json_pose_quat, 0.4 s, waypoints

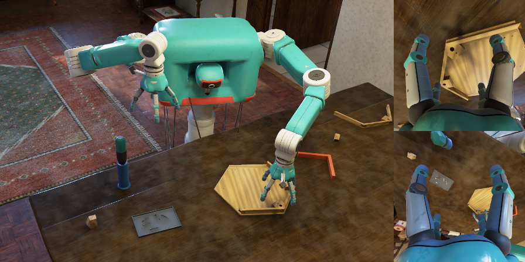R 433 -244 358, 0 0 -100, 0 100 0, 126, tips 0 -73 123, 72 0 123, 0 72 123, -72 0 123. L 576 167 81, -2 0 -100, 43 -90 -1, 126, tips 0 72 123, 72 0 123, 0 -71 123, -72 0 123. Base. Camera 1599 -330 1104, -80 16 -58, 16 99 4
{"right": {"position": [0.433, -0.244, 0.358], "rotation": [0.001, 0.000, -1.000, -0.002], "gripper": 0.126, "thumb": [0.000, -0.073, 0.123], "index": [0.072, 0.000, 0.123], "middle": [0.000, 0.072, 0.123], "ring": [-0.072, 0.000, 0.123]}, "left": {"position": [0.576, 0.167, 0.081], "rotation": [0.003, -0.975, -0.222, 0.007], "gripper": 0.126, "thumb": [0.000, 0.072, 0.123], "index": [0.072, 0.000, 0.123], "middle": [0.000, -0.071, 0.123], "ring": [-0.072, 0.000, 0.123]}, "base": [0.000, 0.000, 0.000]}

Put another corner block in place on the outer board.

{"right": {"rotation": [-0.002, 0.005, -1.000, -0.003]}, "left": {"position": [0.532, 0.229, 0.081], "rotation": [0.002, -0.975, -0.223, 0.003], "gripper": 0.097, "thumb": [0.000, 0.056, 0.123], "index": [0.051, 0.000, 0.123], "middle": [0.000, -0.052, 0.124], "ring": [-0.051, 0.000, 0.123]}, "base": [0.000, 0.000, 0.001]}
